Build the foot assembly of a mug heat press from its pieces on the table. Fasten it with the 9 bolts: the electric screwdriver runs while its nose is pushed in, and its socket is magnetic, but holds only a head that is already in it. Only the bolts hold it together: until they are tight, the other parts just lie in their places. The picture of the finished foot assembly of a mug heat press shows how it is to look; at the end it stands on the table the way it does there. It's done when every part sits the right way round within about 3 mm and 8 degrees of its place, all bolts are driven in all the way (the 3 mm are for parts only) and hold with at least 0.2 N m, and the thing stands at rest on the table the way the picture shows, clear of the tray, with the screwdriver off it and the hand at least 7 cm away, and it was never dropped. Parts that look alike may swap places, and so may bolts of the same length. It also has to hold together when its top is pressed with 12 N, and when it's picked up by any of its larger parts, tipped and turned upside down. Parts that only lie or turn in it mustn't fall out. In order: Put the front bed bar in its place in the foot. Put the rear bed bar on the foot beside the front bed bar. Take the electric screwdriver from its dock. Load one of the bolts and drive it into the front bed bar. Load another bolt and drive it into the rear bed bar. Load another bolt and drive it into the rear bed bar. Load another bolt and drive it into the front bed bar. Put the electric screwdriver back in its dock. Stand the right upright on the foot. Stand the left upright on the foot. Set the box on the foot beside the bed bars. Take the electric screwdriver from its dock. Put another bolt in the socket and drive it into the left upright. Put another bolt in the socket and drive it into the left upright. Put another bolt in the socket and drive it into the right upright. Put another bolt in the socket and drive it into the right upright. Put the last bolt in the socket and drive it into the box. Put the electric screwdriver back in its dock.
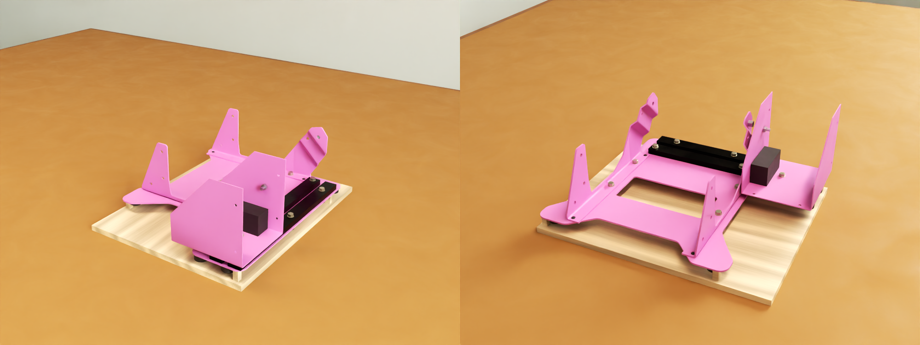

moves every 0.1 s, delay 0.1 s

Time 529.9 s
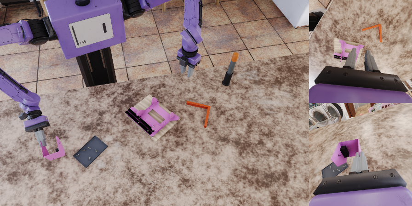C555 R377763376531548418405512471000e323663435 L535723450501600499575499434028e537661534

R566504524527516495500
R562505530528516495500
R559506535529517495500
R557505539530518495500
R556504543530518494500e547488498
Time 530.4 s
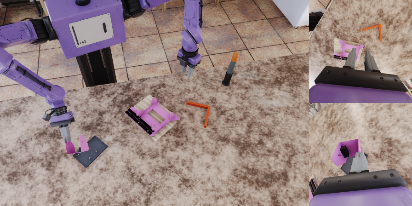C555 R403765386519574435403524500000e346655429 L536723450501600499575499434028e537661534

R555501548530518494500
R553499552530518494500
R550497556530518494500
R547496558529518495500
R544494559528517495500
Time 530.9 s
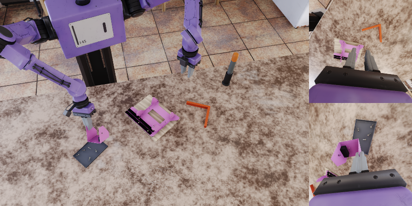C555 R424765405512593466409524533000e360654428 L536723450501600499575499434028e537661534

R542492560527517495500
R539490561526516495500
R537489561525515496500
R536488561523514496500
R536491558520512497500
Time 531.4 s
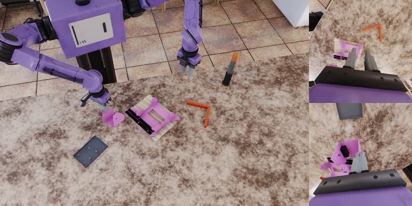C555 R441762430514599499420512559000e365661424 L536723450501600499575499434028e537661534

R536497552517511497500
R534506538513509497500
R530517521509506498500
R524522504506504498500e523521497
R518523494503502499500
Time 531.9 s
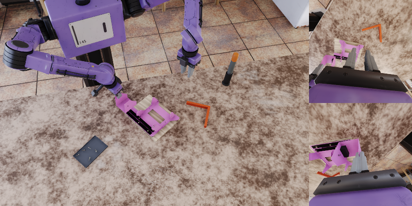C555 R454762446518597516428502569000e373666422 L536723450501600499575499434028e537661534

R511518490
hold
hold
hold
hold
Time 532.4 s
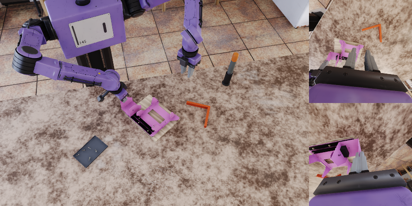C555 R459769445519596519429500571000e378672422 L536723450501600499575499434028e537661534

hold
hold
R500500500
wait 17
R501500499
R502501498
R504502498
R504503497
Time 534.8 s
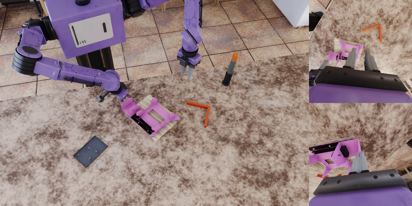C555 R459769444519597518429500571000e378672422 L536723450501600499575499434028e537661534

R505504497
R505504497499501500500
R505504497
R505503497
R504503498
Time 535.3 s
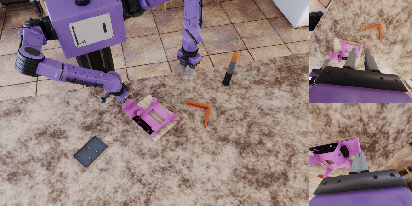C555 R461771443519597518430500571000e381673422 L536723450501600499575499434028e537661534

R502503499500500499500
R501503499
R500503499
R500503500
R500503500
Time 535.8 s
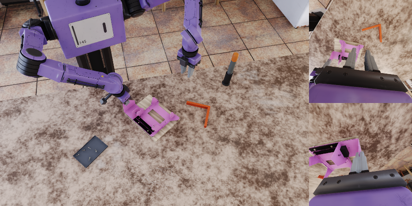C555 R462772442519597518430501571000e381674422 L536723450501600499575499434028e537661534

R500499500
hold
hold
hold
hold
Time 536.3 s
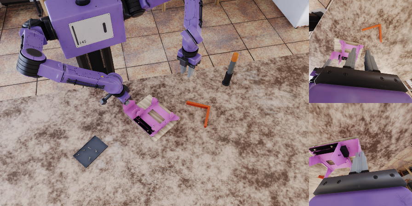C555 R462772442519597518430501571000e381674422 L536723450501600499575499434028e537661534

hold
hold
R500500500
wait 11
R500499500
R500498500
R500497500
hold
hold
hold
